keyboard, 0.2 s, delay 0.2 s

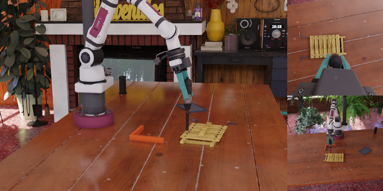R 161 344 1479, 27 95 -16, -48 -1 -88, 33. Camera 514, 0 23 97, 100 1 0

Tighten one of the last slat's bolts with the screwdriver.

> f1 w1 x32
